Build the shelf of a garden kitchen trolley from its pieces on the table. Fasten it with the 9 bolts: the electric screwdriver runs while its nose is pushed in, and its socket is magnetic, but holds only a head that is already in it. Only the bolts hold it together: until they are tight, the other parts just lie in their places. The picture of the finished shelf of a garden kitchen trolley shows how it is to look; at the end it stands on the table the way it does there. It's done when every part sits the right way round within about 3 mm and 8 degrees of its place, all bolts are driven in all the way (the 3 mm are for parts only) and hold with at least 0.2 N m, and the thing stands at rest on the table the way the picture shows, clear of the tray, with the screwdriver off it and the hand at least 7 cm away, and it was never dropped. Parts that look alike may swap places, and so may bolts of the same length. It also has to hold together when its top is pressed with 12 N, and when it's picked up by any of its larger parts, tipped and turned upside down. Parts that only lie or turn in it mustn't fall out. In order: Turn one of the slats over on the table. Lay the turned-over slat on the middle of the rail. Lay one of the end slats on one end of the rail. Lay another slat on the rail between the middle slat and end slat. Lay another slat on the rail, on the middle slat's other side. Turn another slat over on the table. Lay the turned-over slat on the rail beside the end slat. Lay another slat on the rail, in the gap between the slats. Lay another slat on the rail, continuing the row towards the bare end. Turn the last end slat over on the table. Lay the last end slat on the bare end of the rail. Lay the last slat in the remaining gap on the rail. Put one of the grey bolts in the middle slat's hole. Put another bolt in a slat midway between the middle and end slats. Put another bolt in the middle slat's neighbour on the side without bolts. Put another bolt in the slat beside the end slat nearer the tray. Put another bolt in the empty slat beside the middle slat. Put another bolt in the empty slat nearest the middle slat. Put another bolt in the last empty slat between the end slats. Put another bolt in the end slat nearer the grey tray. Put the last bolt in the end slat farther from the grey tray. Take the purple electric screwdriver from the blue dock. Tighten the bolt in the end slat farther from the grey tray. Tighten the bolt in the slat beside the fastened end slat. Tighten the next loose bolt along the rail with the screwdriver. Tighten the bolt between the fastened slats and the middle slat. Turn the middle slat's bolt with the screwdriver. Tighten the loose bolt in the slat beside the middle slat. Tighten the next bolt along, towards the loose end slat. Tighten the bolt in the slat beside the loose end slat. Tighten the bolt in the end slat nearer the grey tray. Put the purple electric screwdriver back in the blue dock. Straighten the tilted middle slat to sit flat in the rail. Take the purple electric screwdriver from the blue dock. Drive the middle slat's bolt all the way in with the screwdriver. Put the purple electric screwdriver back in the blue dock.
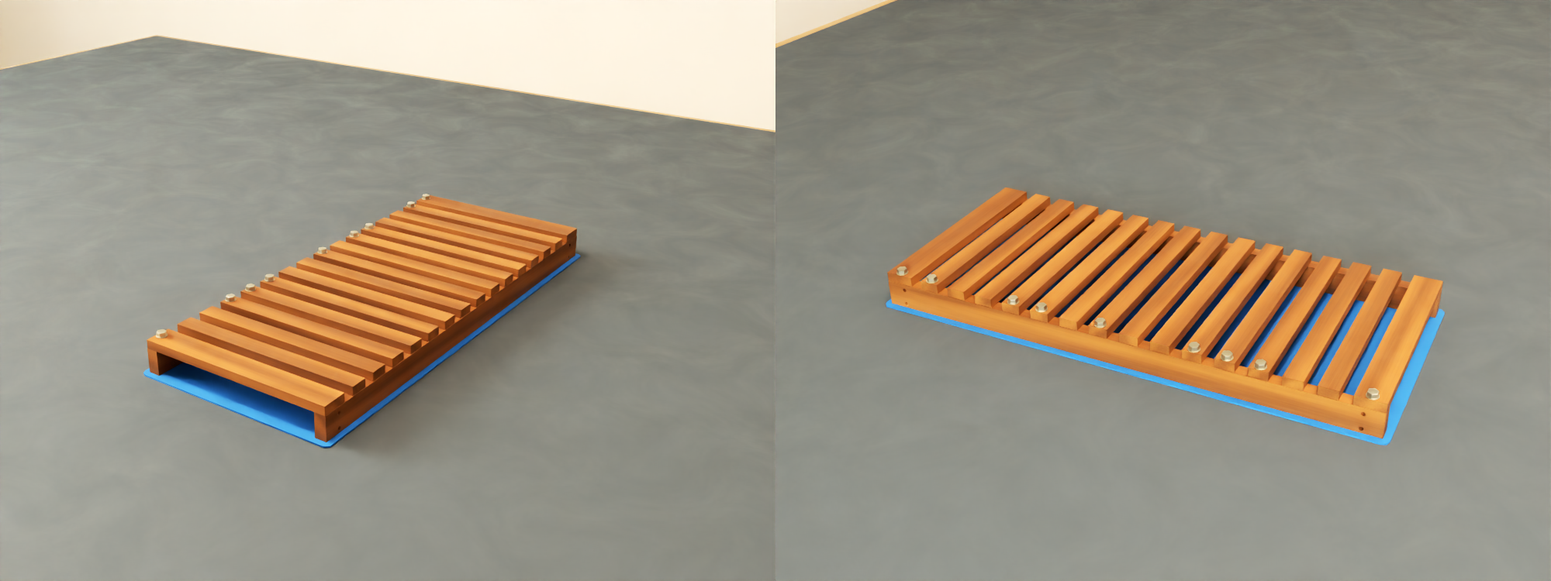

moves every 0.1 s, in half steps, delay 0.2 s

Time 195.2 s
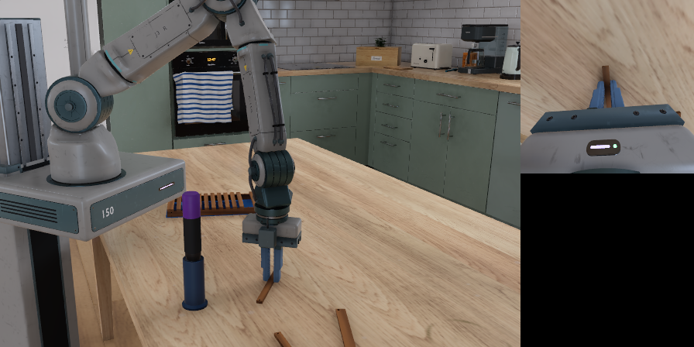C515 R507627508501600499596499474011e485487535

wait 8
R500494500
R500486500
R500474503500498500500
R499464507500494500500
R499460518500484500500
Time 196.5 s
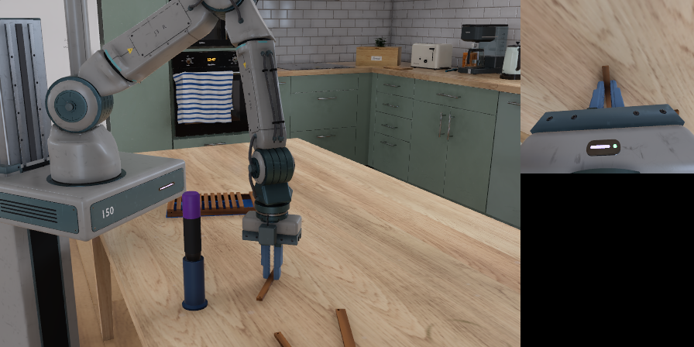C515 R507624508501600499597499474011e484485536

R499460533500470500500
R500464547500456500500
R500470558500446500500
R499476565499440501500
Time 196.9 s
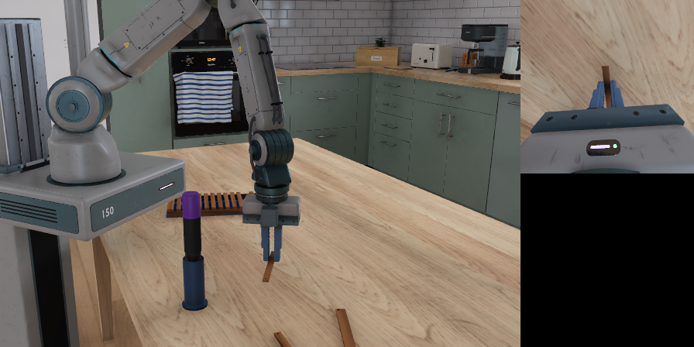C515 R507615515502600500600498494011e478478542

R500478566500436500500
R499478568500436500500
R499478568500436500500
R499480571501436501500
